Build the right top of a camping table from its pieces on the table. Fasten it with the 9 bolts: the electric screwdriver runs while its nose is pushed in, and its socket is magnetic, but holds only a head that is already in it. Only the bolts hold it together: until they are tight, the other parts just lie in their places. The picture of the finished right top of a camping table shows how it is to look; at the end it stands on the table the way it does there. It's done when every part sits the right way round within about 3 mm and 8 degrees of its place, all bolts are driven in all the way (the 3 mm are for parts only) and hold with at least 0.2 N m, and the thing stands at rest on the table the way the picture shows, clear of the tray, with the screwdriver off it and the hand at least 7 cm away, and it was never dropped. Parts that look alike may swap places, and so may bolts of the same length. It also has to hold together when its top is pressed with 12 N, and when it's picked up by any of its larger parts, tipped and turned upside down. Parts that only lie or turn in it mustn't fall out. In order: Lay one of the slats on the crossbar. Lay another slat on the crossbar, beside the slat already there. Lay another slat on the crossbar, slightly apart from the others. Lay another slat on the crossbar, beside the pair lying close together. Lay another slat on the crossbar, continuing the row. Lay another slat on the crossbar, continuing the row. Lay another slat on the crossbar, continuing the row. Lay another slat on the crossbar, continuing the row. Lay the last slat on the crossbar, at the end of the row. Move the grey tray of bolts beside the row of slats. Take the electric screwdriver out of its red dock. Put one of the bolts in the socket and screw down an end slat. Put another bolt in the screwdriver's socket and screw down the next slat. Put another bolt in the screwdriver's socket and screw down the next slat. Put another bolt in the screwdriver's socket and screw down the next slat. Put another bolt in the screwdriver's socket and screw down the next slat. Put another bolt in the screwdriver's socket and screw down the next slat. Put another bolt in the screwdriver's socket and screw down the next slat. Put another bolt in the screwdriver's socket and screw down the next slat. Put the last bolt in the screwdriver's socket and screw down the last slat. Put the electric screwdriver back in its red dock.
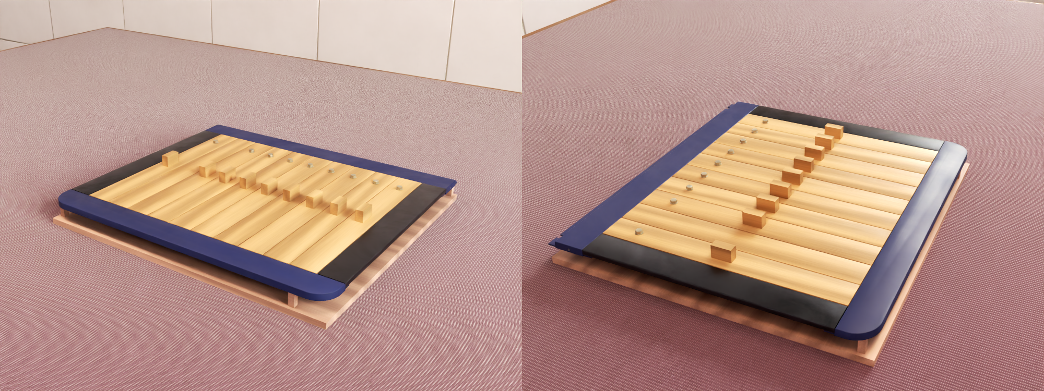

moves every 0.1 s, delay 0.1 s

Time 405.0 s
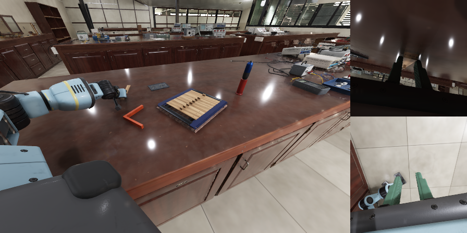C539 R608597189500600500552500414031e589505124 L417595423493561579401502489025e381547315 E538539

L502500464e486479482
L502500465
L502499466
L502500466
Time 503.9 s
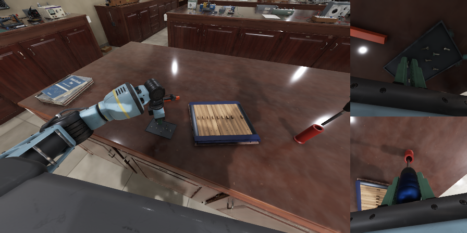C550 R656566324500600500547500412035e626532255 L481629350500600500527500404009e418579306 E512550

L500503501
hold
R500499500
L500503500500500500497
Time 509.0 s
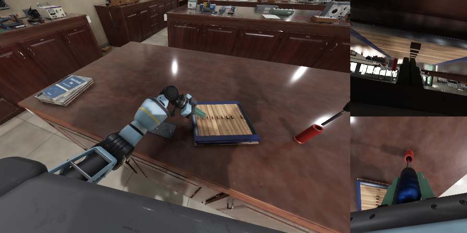C550 R656566324500600500547500412035e626532255 L540616352582557490512500599002e450596296 E512550

hold
hold
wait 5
R495499501500499500500
R487500503500497501500
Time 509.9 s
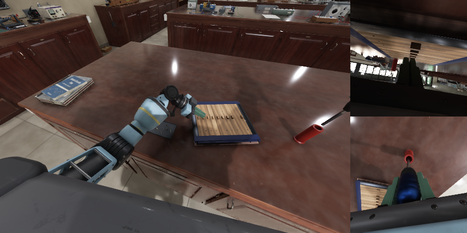C550 R656566324500600500547500412035e626532255 L540616352581557490512500599002e450596296 E512550

R474501507501495503500
R461503511501492505500
R451504513501490507500
R446503514501489508500
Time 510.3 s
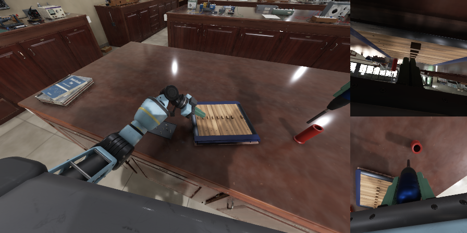C550 R643568328495600501555504417035e627534255 L540616352581557490512500599002e450596296 E512550

R445503514502489507500
R446503514502489507500
R447504514502489507500
R449503514502489507500
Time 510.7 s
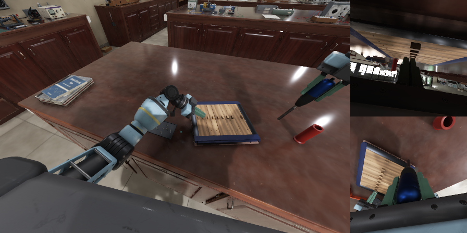C550 R619570334484599502568512427035e625538258 L540616352581557490512500599002e450596296 E512550

R450503513503490507500
R448503512503490507500
R448504512503490506500
R448503513504490506500e486504514
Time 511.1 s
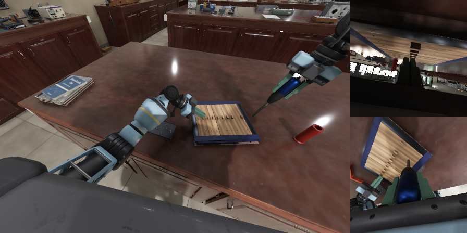C550 R597572340474596503576522439035e620541264 L540616352581557490512500599002e450596296 E512550

R449503514504490507500
R450503514504490507500
R449504514504490507500
R449505513505490506500
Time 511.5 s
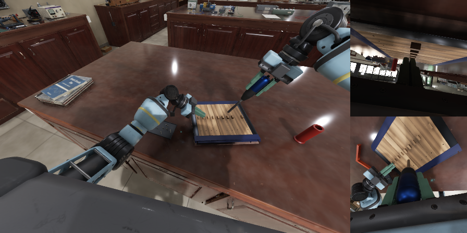C550 R574573346464593503582533453035e612543271 L540616352581557490512500599002e450596296 E512550

R457507511504492505500
R470511507503495503500
R483512504502498502500
R492510501
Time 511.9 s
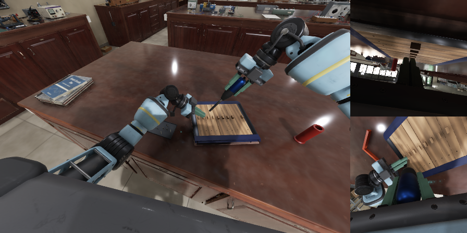C550 R558577350458591504584540464035e605546277 L540616352581557490512500599002e450596296 E512550

R497506500
hold
R500499500
hold
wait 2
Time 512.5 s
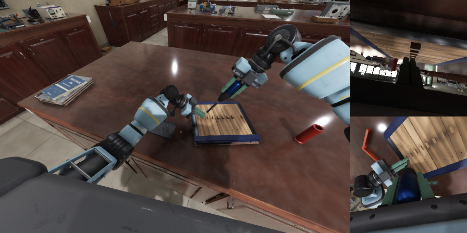C550 R556580351458591505584541464035e604548277 L540616352581557490512500599002e450596296 E512550

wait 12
R499501499
R498502498
R497503498
R497503498
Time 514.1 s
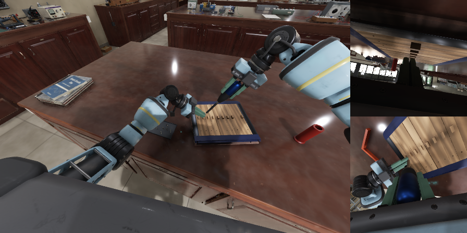C550 R556581350458591505584541464035e604549277 L540616352581557490512500599002e450596296 E512550

R498503499
R499502500
R499502500
R498503500
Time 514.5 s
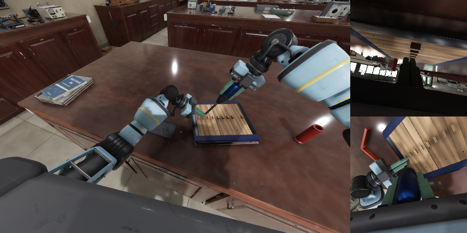C550 R555582350458591505584541464035e604550277 L540616352581557490512500599002e450596296 E512550

R498504500
R497505501
R497506501
R497505500
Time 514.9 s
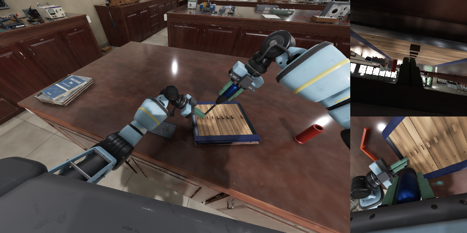C550 R554583350458591504584541464035e604550277 L539617352581558490512500599002e450596296 E512550

R498504500
L502495499
hold
hold
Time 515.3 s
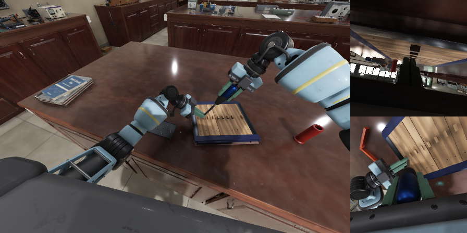C550 R554584350458590504584541464035e604550277 L539617352581558490512500599002e450596296 E512550

R499501500
R499500500
R500498500
R501497500
hold
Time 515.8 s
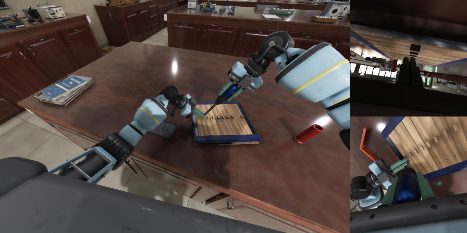C550 R554583350458591504584541464035e604550277 L539616352581558490512500599002e449596296 E512550

hold
hold
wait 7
L501500500500500499515
L501500500500500499512
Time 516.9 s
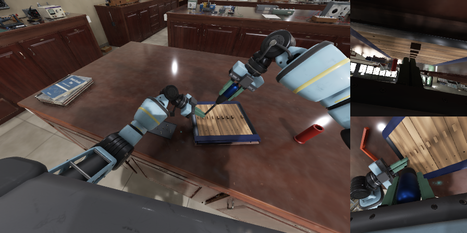C550 R555583350458591504584541464035e604550277 L540616352581558490512500599002e450596296 E512550

L500499500500500500500
hold
L499501500
hold
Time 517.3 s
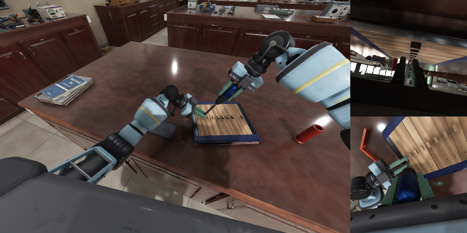C550 R554583350458590505584541464035e604550277 L540615352581557490512500599014e450596296 E512550

R501497500 L498500500
R502495499 L494498501
R507493498500500499500 L486497500502501502500
R515490495499500497500 L476497499505504507500
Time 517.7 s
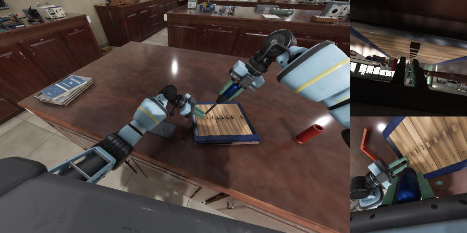C550 R555582350458591505584541464035e604550277 L538615352581558490512500599014e449596296 E512550

R526491491499500493500 L464500498509508515496
R536495488499500489500 L451504496515514525500
R544498485499500486500 L443507493518519532496
R550498483498500484500 L441506493517522534500
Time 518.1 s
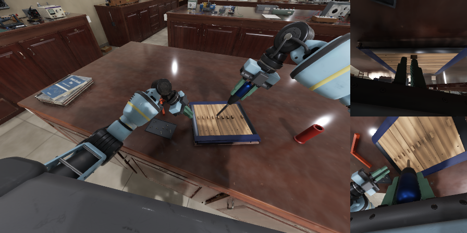C550 R568580346470595503588529463035e608546274 L520616351560579492529487595010e440594299 E512550

R550498483498500483500 L443506494514523533500e477477514
R548499484498500484500 L444507495511523532500
R540503487498500487500 L451509495507520528500
R526510491499500492500 L466513496504514520500
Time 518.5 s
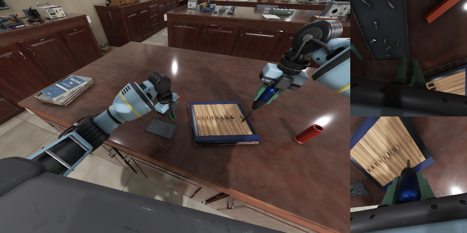C550 R589580338494600500593506463035e616543268 L496619349515599498564492577010e429586304 E512550

R513513495499500495500 L481515498502508512500
R505511498 L492513500
R500507499 L498509500
L500505499
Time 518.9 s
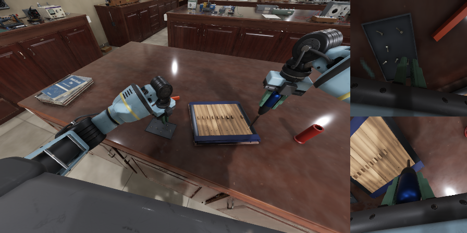C550 R594585336500600499593500463035e619544265 L488625348500600500572500570010e426585305 E512550

hold
hold
L500500500
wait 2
R500499500
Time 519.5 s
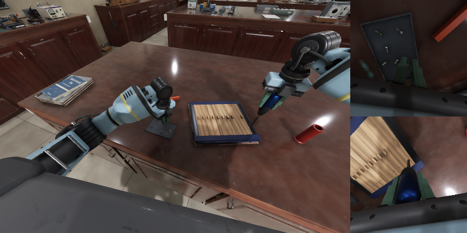C550 R594585336500600499593500463035e619544265 L489626348500600500572500570010e426585304 E512550

hold
hold
R500499500
hold
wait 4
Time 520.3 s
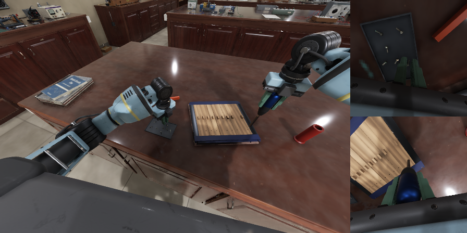C550 R594585336500600499593500463035e619544265 L489626348500600500572500570010e426585304 E512550

hold
hold
hold
hold
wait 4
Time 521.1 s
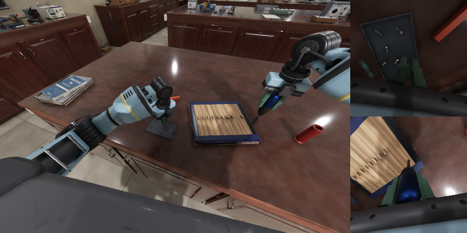C550 R594585336500600499593500463035e619544265 L489626348500600500572500570010e426585304 E512550

hold
hold
hold
hold
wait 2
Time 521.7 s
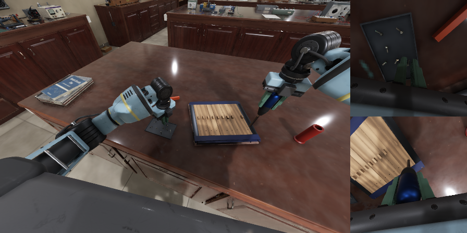C550 R594585336500600499593500463035e619544265 L489626348500600500572500570010e426585304 E512550

hold
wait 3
L500502500500496500500
R499500499 L501505500500491500500
R499501498 L502508499500488501500
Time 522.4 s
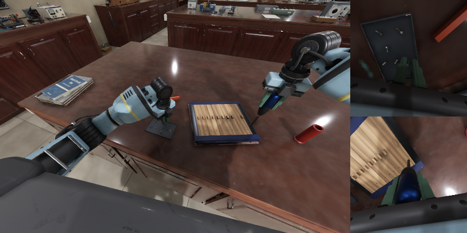C550 R594585336500600499593500463035e619544265 L489626348500600500570500571010e426586304 E512550

R499502497 L501509499500486501500
R499503497 L501508500500490500500
R499502498 L500506500
R499501499 L500504500500499500500
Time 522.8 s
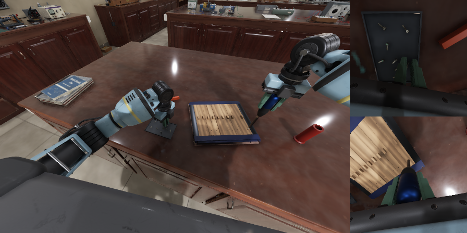C550 R594587335500600499593500463035e620545264 L489629348500600500556500583010e428588303 E512550

R500501500
R500501500
R500501500 L499501500500500500497
R499501500
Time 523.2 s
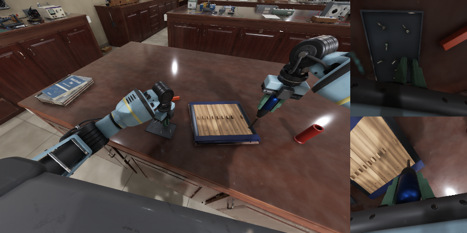C550 R594588335500600499593500463035e620545264 L489630348500600500556500583010e428588303 E512550

hold
R500500500 L500501500500500500497
R500500500
hold
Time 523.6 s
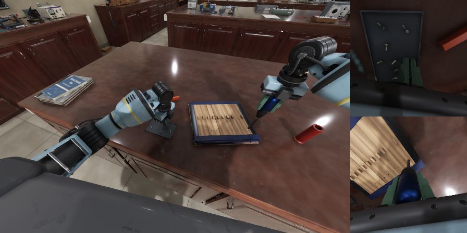C550 R594588335500600499593500463035e620546264 L489630348500600500555500583001e428588303 E512550

hold
hold
hold
L500501499500500500505
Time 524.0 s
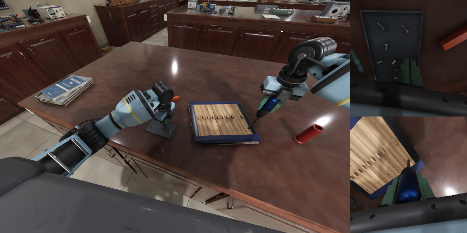C550 R594588335500600499593500463035e620546264 L489630348500600500555500583001e428588303 E512550

hold
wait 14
L500500499
L500497499
R500500500 L500489500
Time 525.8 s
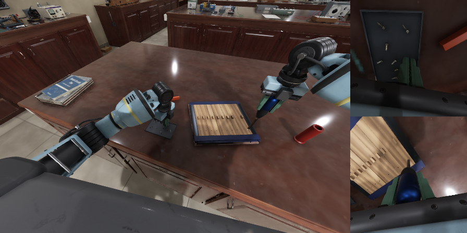C550 R594588335500600499593500463035e620546264 L489630348500600500555500583002e428588303 E512550

L500479501e497487507
R500500500 L506475501500499497500e496482510
R500501500 L516477502498496491500
R500502500 L530483503496492484500
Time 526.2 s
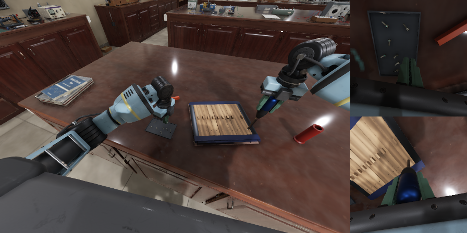C550 R594589335500600499593500463035e620546264 L490623348502600500555499584002e427584305 E512550

R500502500 L545489504495488476500e513507497
R500502500 L554493505494487472500
R500503500501500500500 L554495506493487471500
R500504500 L552496505491487472500
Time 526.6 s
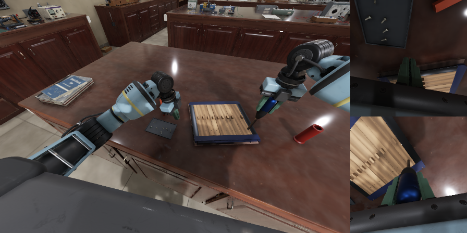C550 R594590335500600499593500463035e620546264 L508617350533594495539491591002e433586305 E512550

R500504501 L552495504489487472500
R500504501 L549495505489489473500
R500504500 L544498505490491476500
L533501504492493482500
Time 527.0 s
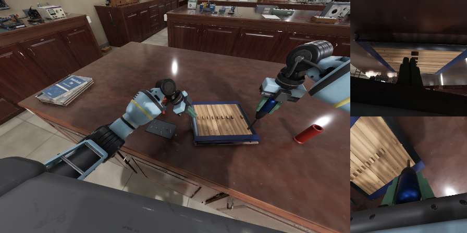C550 R594590335500600499593500463035e620547264 L530615351569572491519495598002e443593300 E512550

R500504500 L519503503496496490500
L508503501
L502501500500500499500
R501504501
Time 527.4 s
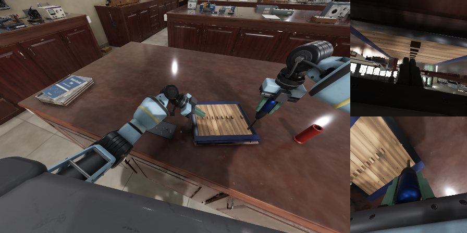C550 R594590335500600499593500463035e620547264 L540616352581558490512500599002e449595297 E512550

hold
R500504501
hold
R500504500
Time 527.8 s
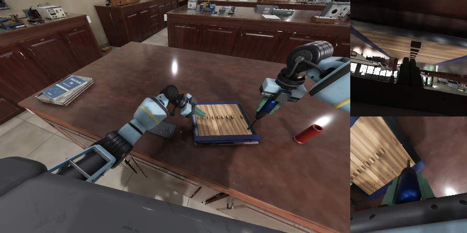C550 R594591335500600499593500463035e620547264 L540616352581558490512500599002e449596297 E512550

R500504500
hold
hold
R500505501
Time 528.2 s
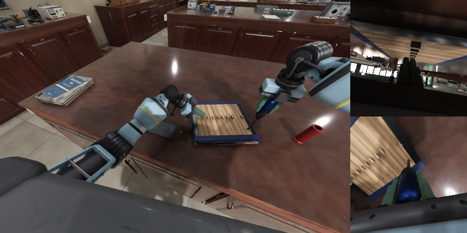C550 R594591335500600499593500463035e620547264 L540616352581558490512500599002e449596297 E512550

hold
hold
hold
hold
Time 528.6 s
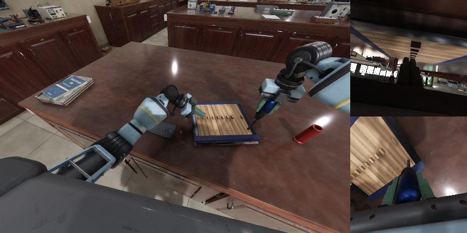C550 R594591335500600499593500463035e620547264 L540616352581558490512500599002e449595297 E512550

R500505500
hold
hold
hold
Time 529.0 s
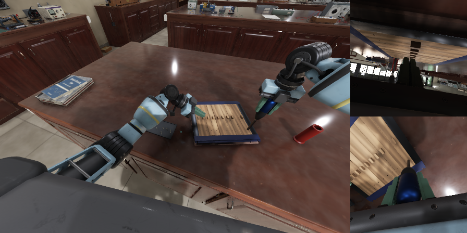C550 R594591335500600499593500463035e620547264 L540616352581558490512500599002e449595297 E512550

hold
R500505501
hold
hold
